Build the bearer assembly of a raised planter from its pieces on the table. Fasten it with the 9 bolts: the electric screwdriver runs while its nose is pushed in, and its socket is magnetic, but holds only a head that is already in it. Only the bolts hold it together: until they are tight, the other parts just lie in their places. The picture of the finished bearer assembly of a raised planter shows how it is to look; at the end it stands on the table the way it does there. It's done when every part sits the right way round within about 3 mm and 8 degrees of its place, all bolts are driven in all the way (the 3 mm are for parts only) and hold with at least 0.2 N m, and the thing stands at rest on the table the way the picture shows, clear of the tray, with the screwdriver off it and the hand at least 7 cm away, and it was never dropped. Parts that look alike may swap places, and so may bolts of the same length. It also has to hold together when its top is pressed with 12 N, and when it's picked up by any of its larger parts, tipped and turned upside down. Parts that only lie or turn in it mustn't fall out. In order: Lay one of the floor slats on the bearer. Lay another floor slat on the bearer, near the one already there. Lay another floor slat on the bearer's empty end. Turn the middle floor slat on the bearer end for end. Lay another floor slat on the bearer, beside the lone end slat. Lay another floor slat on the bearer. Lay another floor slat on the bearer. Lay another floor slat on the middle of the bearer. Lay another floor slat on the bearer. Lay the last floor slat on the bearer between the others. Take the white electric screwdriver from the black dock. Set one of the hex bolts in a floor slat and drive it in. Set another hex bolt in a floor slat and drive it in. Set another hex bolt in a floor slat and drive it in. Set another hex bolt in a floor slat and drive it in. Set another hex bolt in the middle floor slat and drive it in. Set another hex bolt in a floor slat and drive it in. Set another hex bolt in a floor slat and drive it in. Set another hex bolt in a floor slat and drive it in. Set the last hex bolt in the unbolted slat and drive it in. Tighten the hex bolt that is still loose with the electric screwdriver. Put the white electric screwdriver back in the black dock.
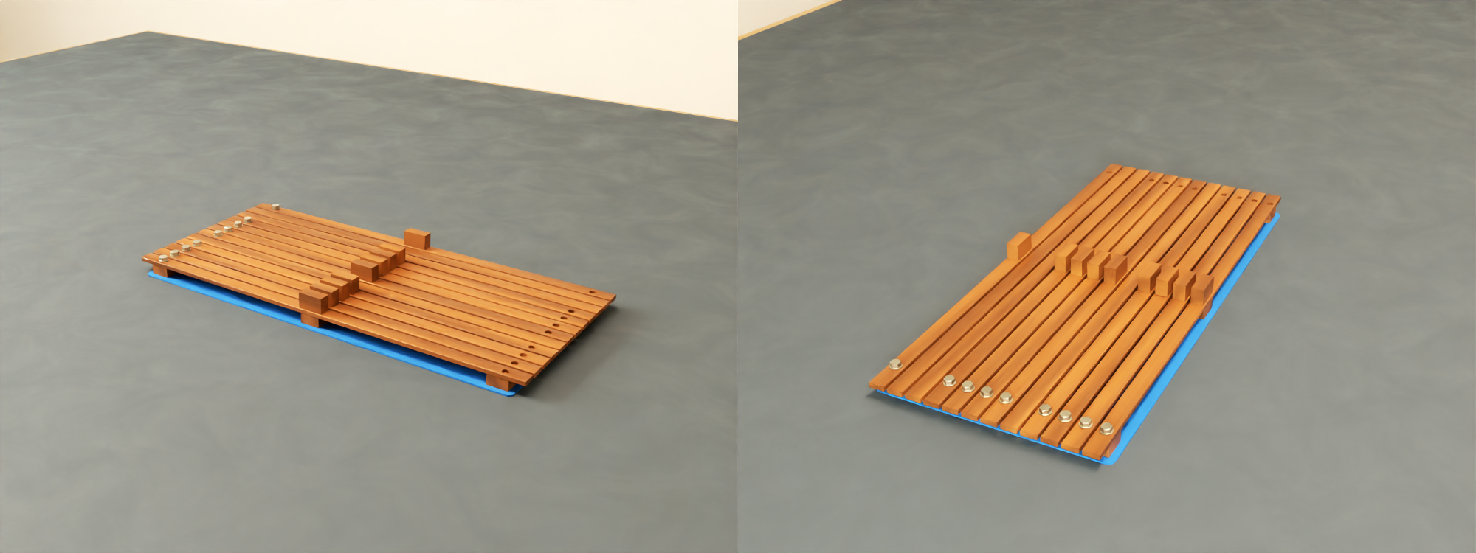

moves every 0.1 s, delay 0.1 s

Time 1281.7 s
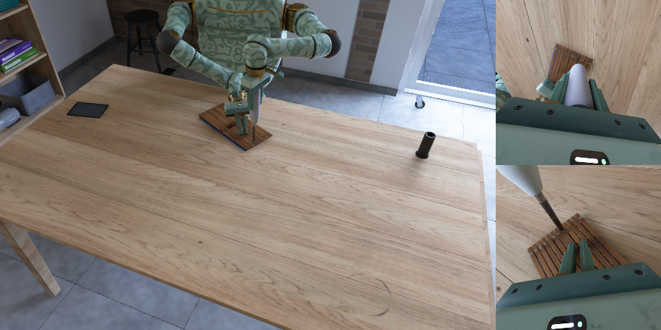C542 R497730546519564425403499475010e426653586 L507688537500600501439501421036e570644569

R500498501 L500477501
L499478501
L500486501
hold
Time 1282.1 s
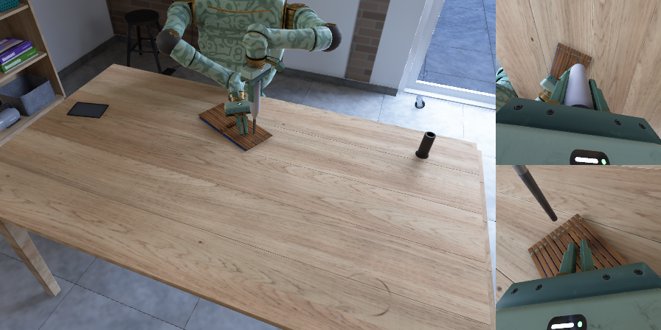C542 R497730546519564425403499475010e426653586 L507680537500600501439501421036e569639570

hold
hold
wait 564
L500497501
L500491501
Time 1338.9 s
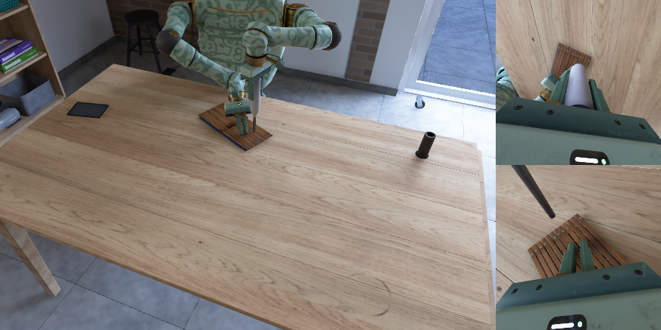C542 R497730546519564425403499475010e426653586 L507680537500600501439501421036e570639570

R500498501 L500483501
R500493501 L503474500
R499486502 L508469499
R499477506 L523475496
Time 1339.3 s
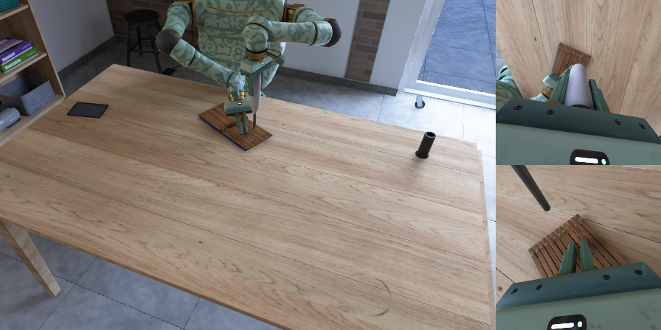C542 R497728546519564425403499475010e426651586 L508672537500600501439501421036e569633571

R498469510 L537485493
R498462513 L547492491
R497459516 L549494491
R496462515 L549494491
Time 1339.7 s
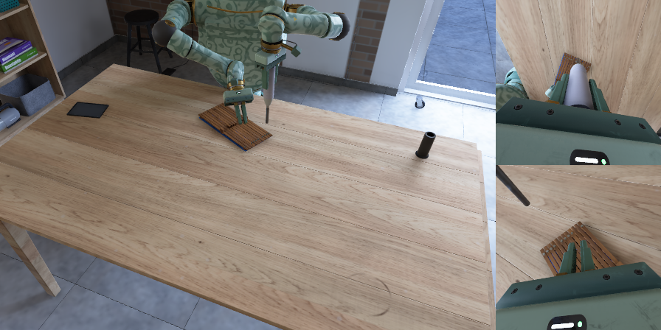C542 R495712551519564425403500474010e422640588 L527667533500600501439500421036e581632576

R497467513 L549494490
R498476509 L550494489
R499484506 L550495489
R499492504 L550495490
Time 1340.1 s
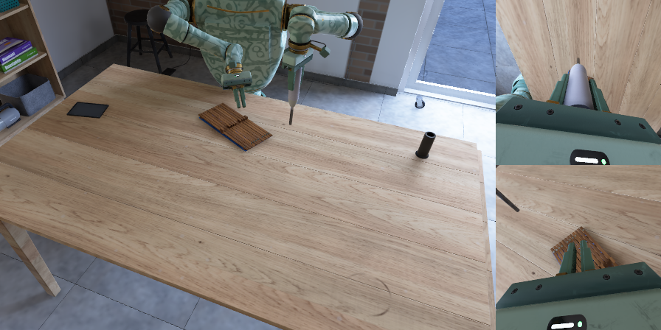C542 R494702555519564425403499475010e420631590 L545665529500600501439500421036e592634581

L549495491
L548495490
R500499500 L547496490
L544496492
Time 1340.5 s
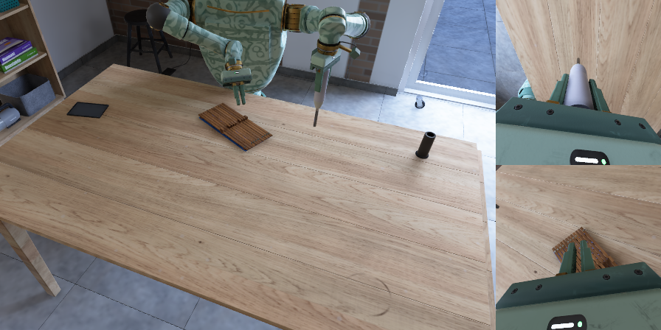C542 R494701555519564425403499475010e420631590 L569664524500600501439500421036e598636585

L538495493e507496506
Re502497501 L527495495
L517496496
L508496499
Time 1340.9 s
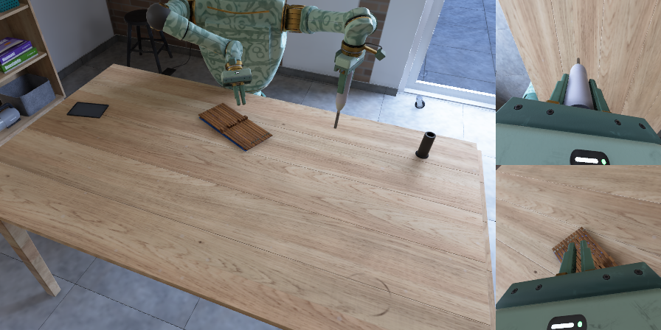C542 R494701555519564425403499475010e421630590 L581663522500600501439500421036e600634587

hold
L500498500
hold
hold
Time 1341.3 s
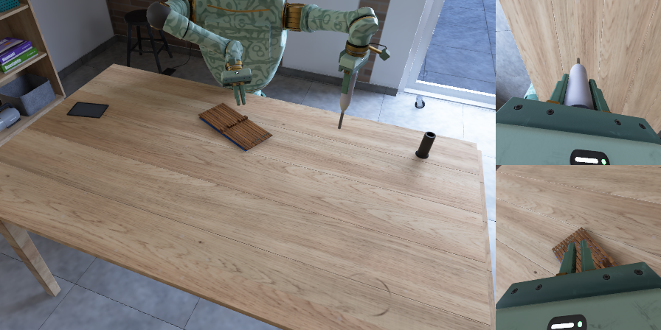C542 R494701555519564425403499475010e421630590 L582663521500600501439501421036e600634587

hold
hold
B500501500
B502507504
B506517511
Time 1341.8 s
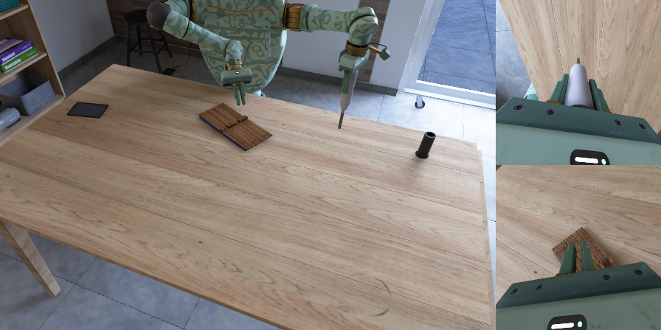C542 R495701555520564425403500474010e422630589 L583662522500600500439501421036e601634587

B510530519
B513541526
B516550531
B518556534
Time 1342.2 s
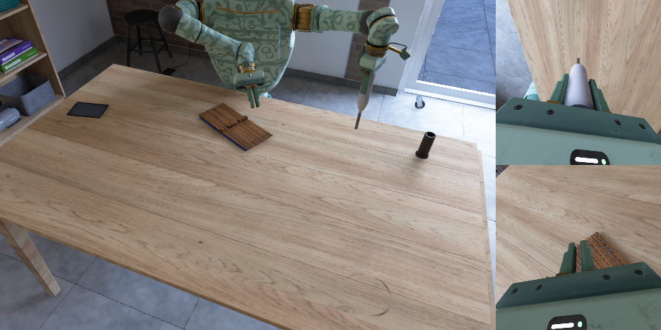C542 R516701549524564427405500468010e444630577 L606663521500600501444501417036e623634587

B518558536
B518558536
B517554533
B515546529
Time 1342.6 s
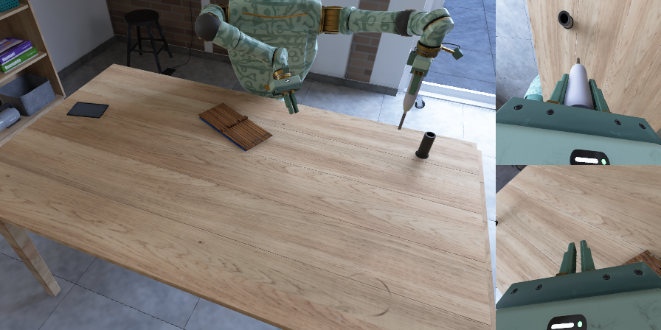C542 R553701541531564430409499459010e478630561 L645663522500600501453500412036e655634590

B512537523
B508525515
B504512507
hold
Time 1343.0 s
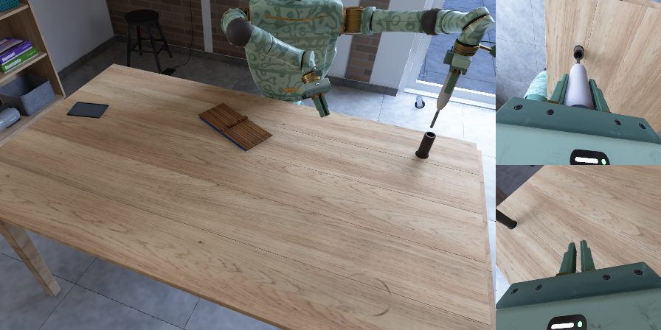C542 R574701538535564432411499454010e494630555 L668663525499600501458500409036e670634592

hold
hold
hold
hold
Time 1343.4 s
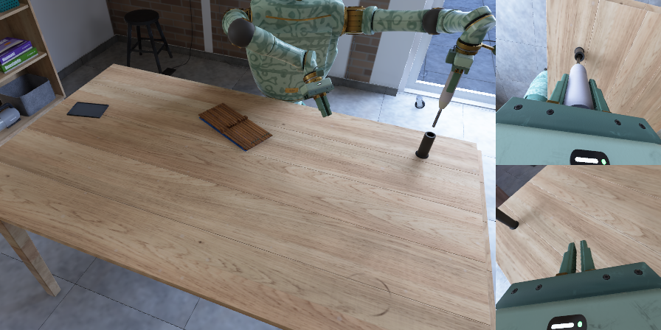C542 R574701538535564432412499453010e494630555 L668663525500600501458500409036e670634592

hold
hold
hold
hold
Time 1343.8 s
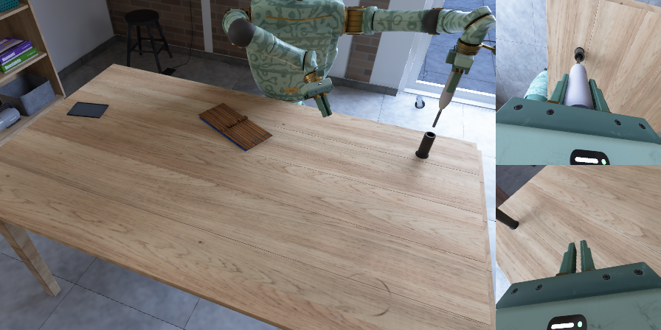C542 R574701538535564432412499453010e494630555 L667663525500600501458500409036e670634592

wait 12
L499500501
L499505500
L500511498
L500516498
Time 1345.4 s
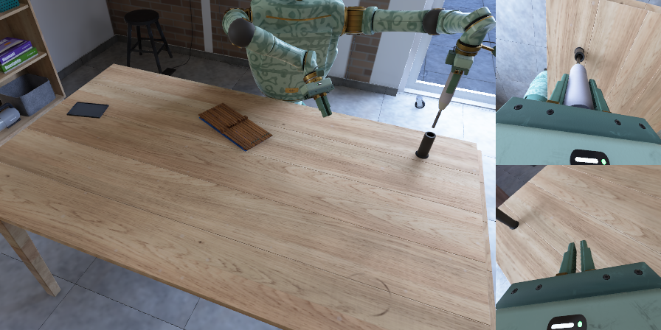C542 R574701538535564432412499453010e494630555 L667665524500600500459500409036e670636592

L499519498
L499522500
L499524501
L500525501
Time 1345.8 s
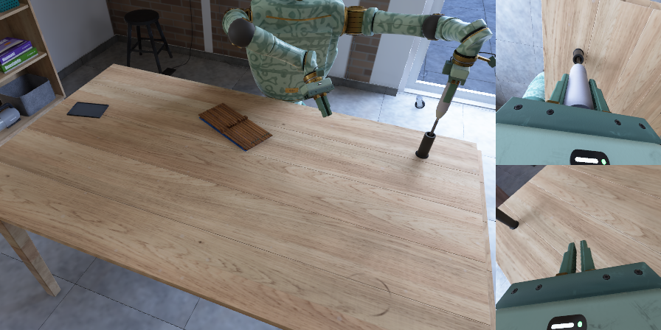C542 R574701538536564432412499453010e494630555 L667674523500600500458500409036e672642593

L499524501
L499524501
L499522501
L500517501
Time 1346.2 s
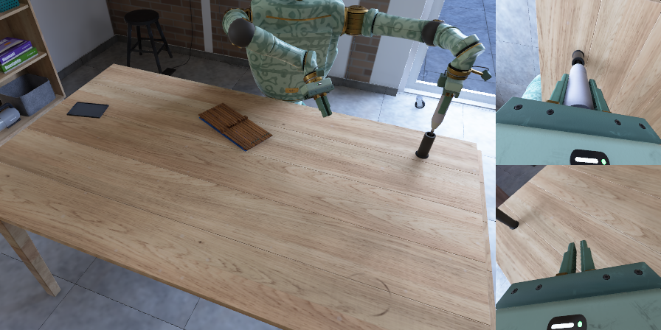C542 R574701538535564432412499453010e494630555 L667687523500600501459500409036e673648594

L500510502
L499503502
L499499501
hold
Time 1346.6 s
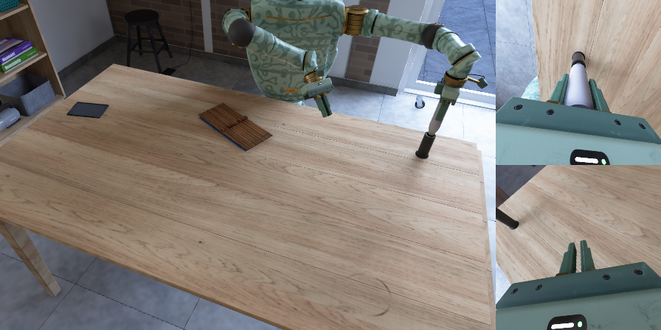C542 R574701538535564432411499453010e494630555 L667690524500600500458500409036e674649594

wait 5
L500499501
L500500501
L500501501
hold
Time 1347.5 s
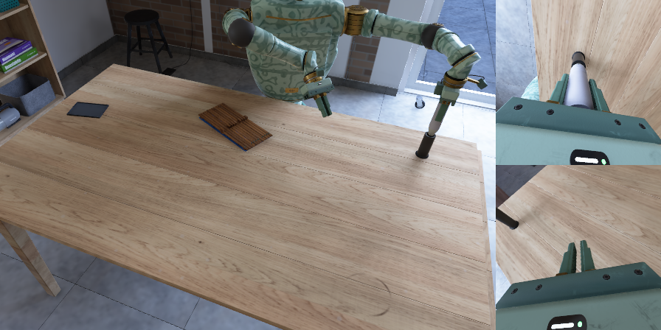C542 R574701538535564432412499453010e494630555 L667691524500600501458500409036e674649594

L499500501
L499501501
L500502500
L500501500
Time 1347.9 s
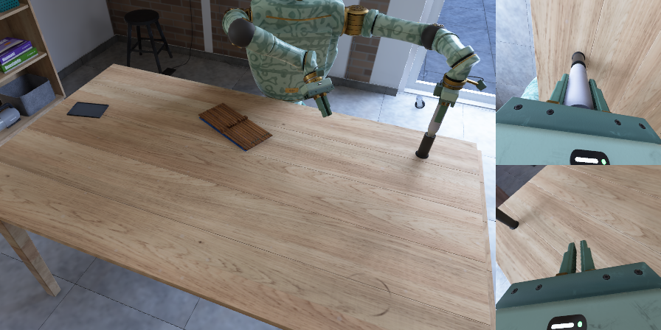C542 R574701538535564432412499453010e494630555 L667693523500600501458501409036e674650594

L499501501
L500497501
hold
hold
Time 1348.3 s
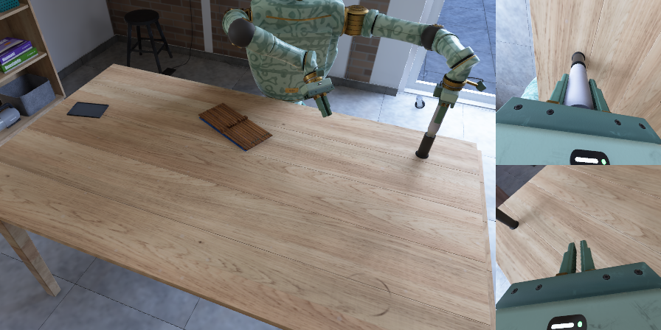C542 R574701538535564432412499453010e494630555 L667692523500600501458500409036e674650594

L499498501
hold
hold
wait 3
L500499501500500500514
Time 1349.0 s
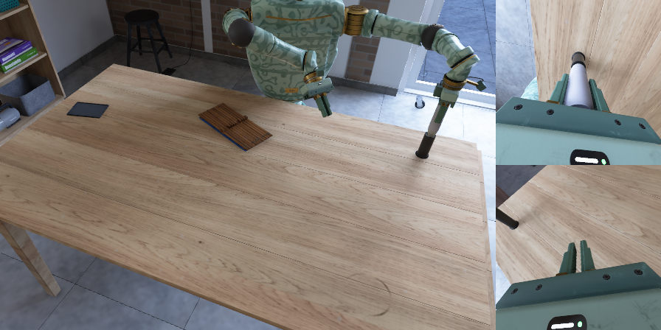C542 R574701538535564432412499453010e494630555 L667692524500600501458500409038e674650595

L500499501500500500509
hold
hold
L499500500500500500515
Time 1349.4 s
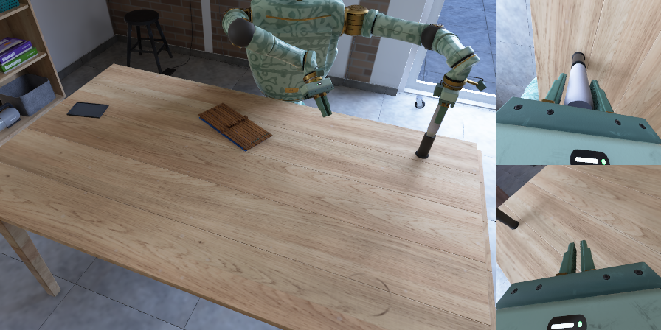C542 R574701538535564432411499453010e494630555 L667692524500600501458500409045e674650595

hold
L500499501
hold
L500498501
L500493500
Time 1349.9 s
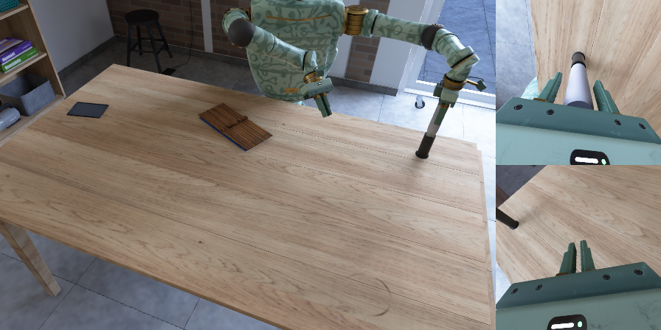C542 R574701538535564432412499453010e494630555 L667692524500600501458500409060e674650595

L500486500
L500478501
L499471501
L499467501
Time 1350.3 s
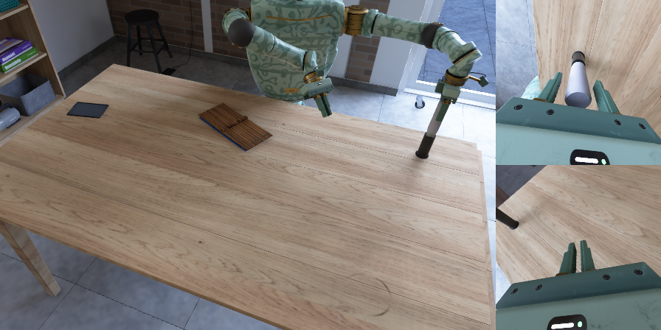C542 R574701538535564432411499453010e494630555 L667686524500600500459500409060e673646594

L500466500
L500467500
L500470501
L500477501
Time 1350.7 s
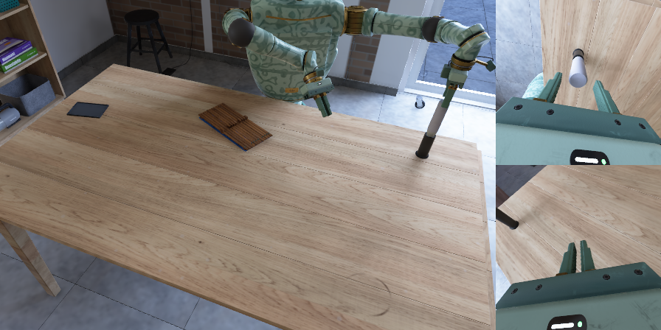C542 R574701538535564432411499453010e494630555 L667672523500600500458500409060e671639592

L500484501
L500492501
hold
L500499500
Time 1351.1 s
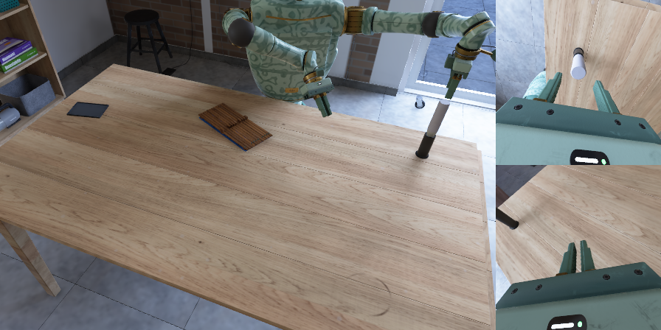C542 R574701538535564432412499453010e494630555 L667666524500600501458500409060e670637591

hold
hold
hold
hold
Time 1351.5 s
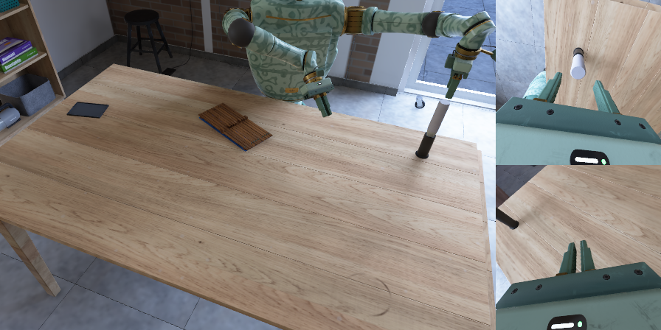C542 R574701538536564432412499453010e494630555 L667666523500600501458500409060e670637591

hold
hold
hold
hold
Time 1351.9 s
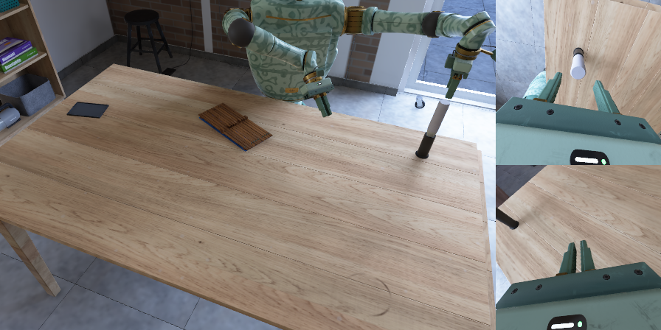C542 R574701538535564432411499453010e494630555 L667666524500600501458500409060e670637591

hold
hold
hold
hold
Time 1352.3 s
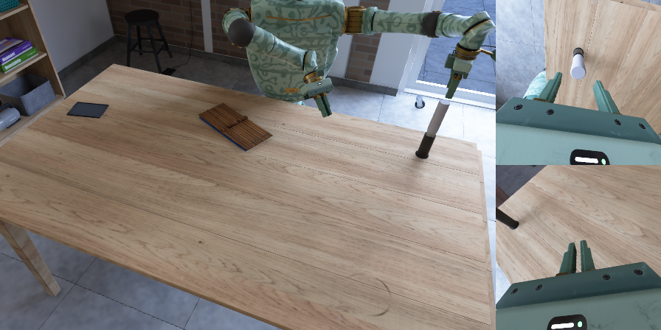C542 R574701538535564432411499453010e494630555 L667666524500600501458500409060e670637591

done
